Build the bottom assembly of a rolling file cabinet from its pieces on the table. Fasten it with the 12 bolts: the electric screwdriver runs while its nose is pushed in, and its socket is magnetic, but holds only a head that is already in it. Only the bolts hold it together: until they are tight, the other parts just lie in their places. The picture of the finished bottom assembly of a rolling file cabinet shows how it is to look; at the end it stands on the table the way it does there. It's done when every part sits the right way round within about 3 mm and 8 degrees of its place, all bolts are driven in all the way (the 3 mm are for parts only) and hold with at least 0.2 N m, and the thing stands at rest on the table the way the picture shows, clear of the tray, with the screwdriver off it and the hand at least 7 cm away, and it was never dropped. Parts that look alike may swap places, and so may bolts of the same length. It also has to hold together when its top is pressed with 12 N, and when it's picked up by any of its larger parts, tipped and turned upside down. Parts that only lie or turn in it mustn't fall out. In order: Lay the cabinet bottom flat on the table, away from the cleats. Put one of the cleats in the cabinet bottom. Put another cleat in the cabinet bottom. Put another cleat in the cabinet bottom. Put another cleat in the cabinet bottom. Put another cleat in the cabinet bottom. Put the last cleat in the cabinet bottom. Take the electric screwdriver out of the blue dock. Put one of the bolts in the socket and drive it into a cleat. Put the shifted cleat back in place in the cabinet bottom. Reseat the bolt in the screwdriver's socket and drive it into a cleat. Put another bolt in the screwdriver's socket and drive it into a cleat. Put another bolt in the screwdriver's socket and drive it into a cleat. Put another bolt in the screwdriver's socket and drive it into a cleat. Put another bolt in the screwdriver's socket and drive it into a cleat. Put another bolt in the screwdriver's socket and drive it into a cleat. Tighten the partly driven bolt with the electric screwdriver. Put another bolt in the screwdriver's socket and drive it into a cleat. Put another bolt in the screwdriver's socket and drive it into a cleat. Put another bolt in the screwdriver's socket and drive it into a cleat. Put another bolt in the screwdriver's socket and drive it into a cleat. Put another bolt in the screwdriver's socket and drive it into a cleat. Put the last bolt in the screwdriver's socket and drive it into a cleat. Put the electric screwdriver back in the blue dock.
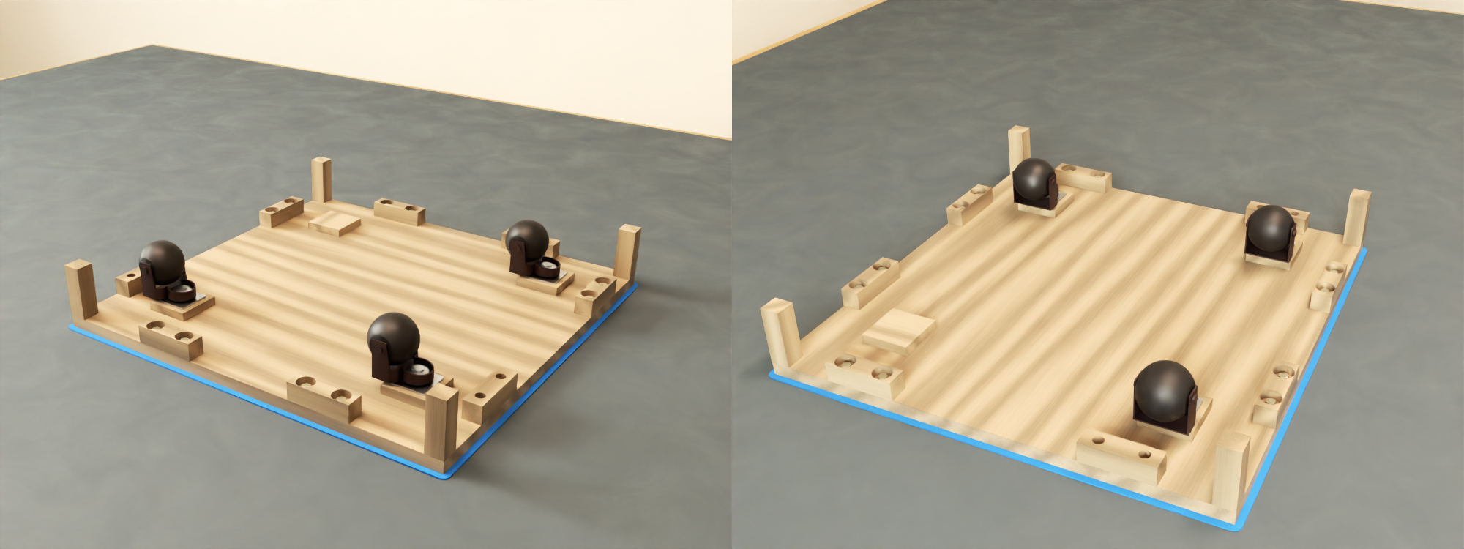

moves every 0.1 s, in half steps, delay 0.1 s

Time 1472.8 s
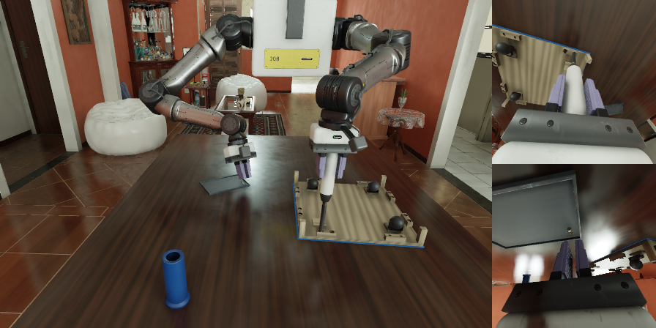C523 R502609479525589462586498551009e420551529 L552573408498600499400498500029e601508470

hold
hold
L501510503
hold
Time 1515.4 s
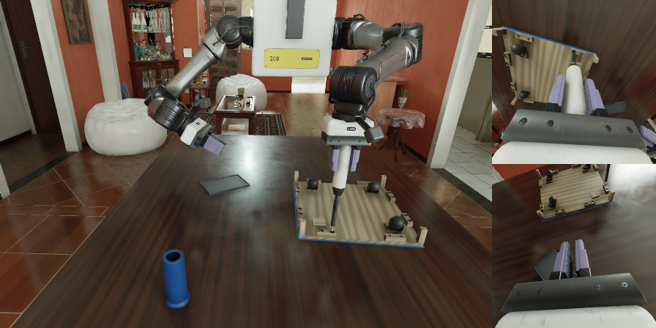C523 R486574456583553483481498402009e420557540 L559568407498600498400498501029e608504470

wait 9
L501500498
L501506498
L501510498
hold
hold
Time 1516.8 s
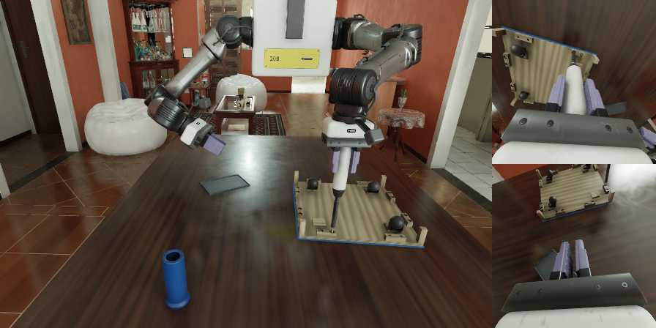C523 R486574456583553483481498402009e420557540 L559570407498600498400498500029e608504470

hold
hold
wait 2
L499498497
hold
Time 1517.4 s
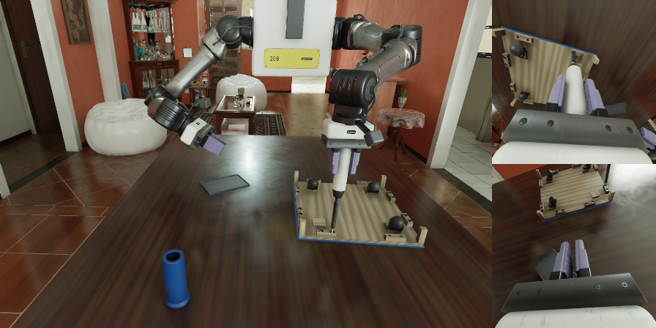C523 R486574456583553483481498402009e420557540 L559570407498600498400498501029e608505470

L498500499
hold
L497502501
hold
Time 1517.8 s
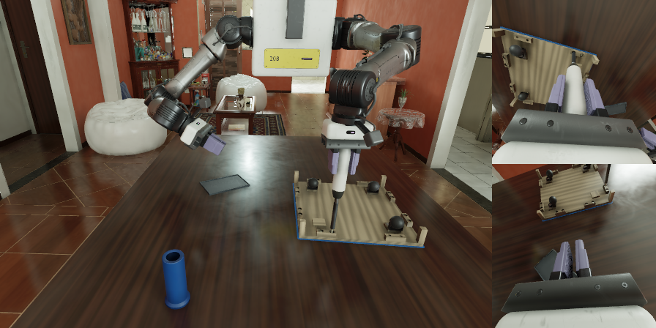C523 R486574456583553483481498402009e420557540 L559570407498600498400498501029e607505470

L498502499
L501502498
L503504499
L502506501
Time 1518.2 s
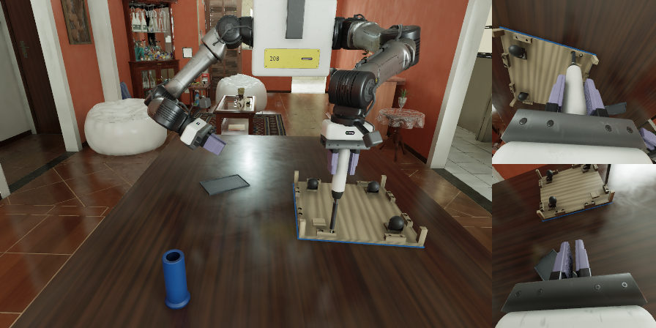C523 R486574456583553483481498402009e420557540 L559570407498600498400498501029e607505470

hold
L500506500
hold
hold
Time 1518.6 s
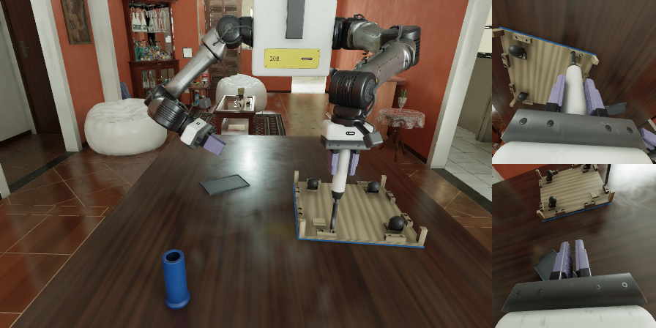C523 R486574456583553483481498402009e420557540 L559571407497600498400497501029e607505470

L502504501500500500500
hold
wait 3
L503504503
hold
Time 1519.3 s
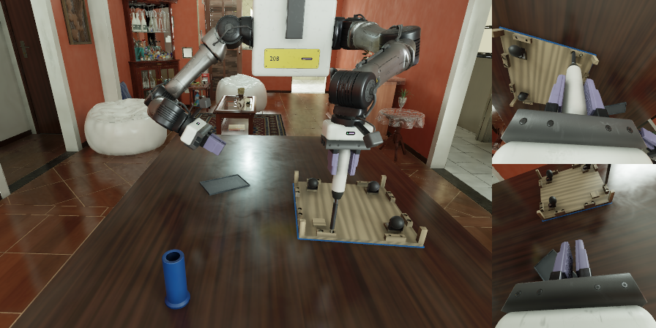C523 R486574456583553483481498402009e420557540 L559571407497600498400497501029e607505470

L503506503
hold
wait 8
L503506503
hold
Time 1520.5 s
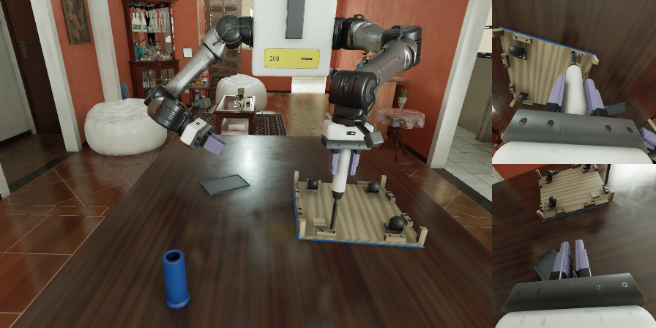C523 R486573456583553483481498402009e420557540 L559571407497600498400497501029e608505470

L504504506
hold
hold
hold
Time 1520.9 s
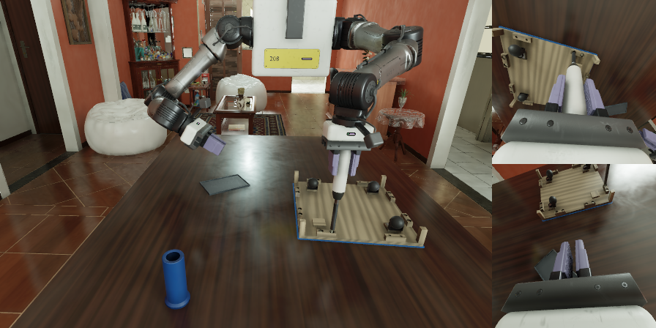C523 R486574456583553483481498402009e420557540 L559571408497600498400497501029e609505470

hold
hold
hold
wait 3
L500500500
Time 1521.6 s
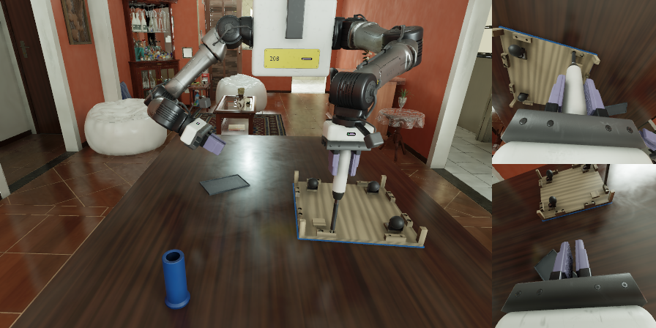C523 R486573456583553483481498402009e420557540 L559571407497600498400497501029e609505470

hold
L501500498
L501500498
L501500498
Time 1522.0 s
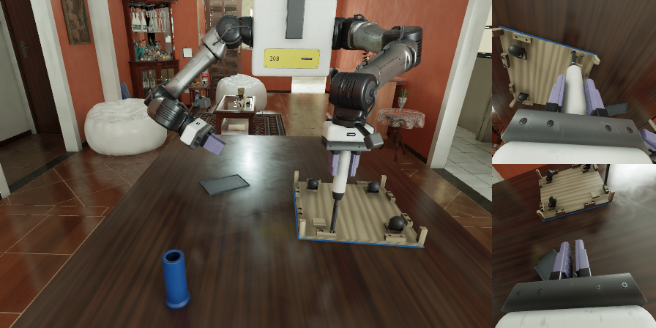C523 R486574456583553483481498402009e420557540 L559572407497600498400497501029e608506470

L499500496
L499500496
L499500496
L501500496
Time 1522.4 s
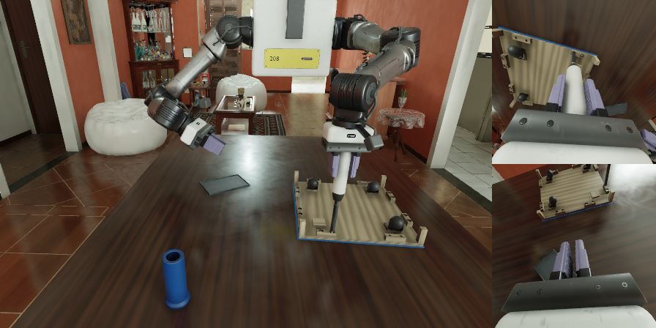C523 R486574456583553483481498402009e420557540 L559572407497600499400497501029e607506470

L501500496
L499500496
L499502497
L501502498
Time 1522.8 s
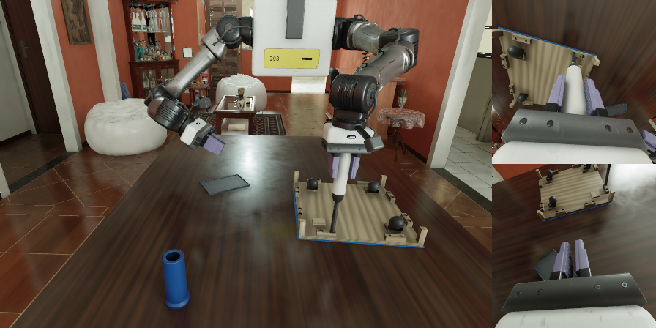C523 R486574456583553483481498402009e420557540 L559573406497600499400497501029e606507470

L501502498
hold
hold
hold
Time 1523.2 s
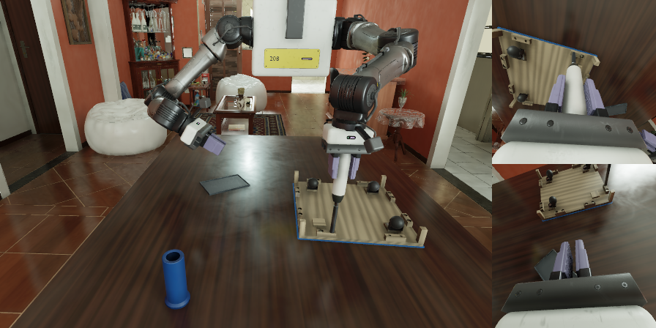C523 R486574456583553483481498402009e420557540 L559573406497600499400497501029e606507470

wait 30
L500504500
L501506503
L501510503
L501510503
L502510501
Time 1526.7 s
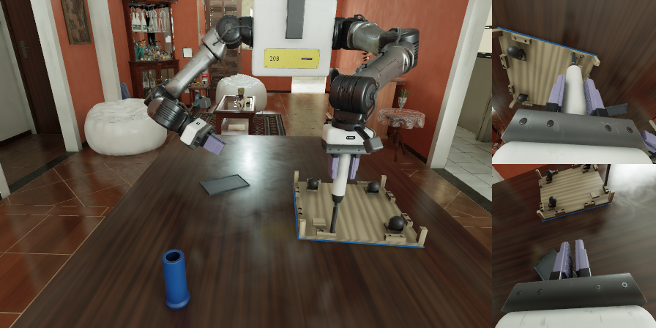C523 R486573456583553483481498402009e420557540 L559573407497600499400497501029e607507470

L499508502
L499510502
hold
hold
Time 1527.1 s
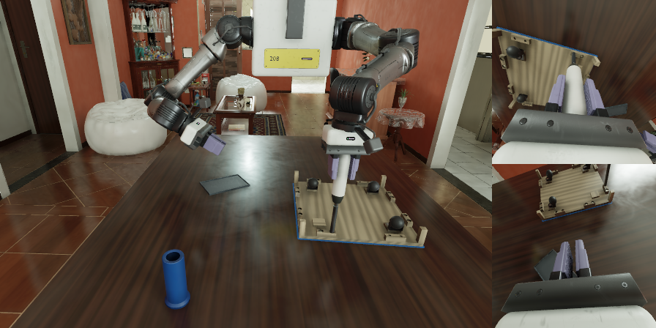C523 R486574456583553483481498402009e420557540 L559573407497600499400497501029e606507470

L500508500
hold
hold
hold
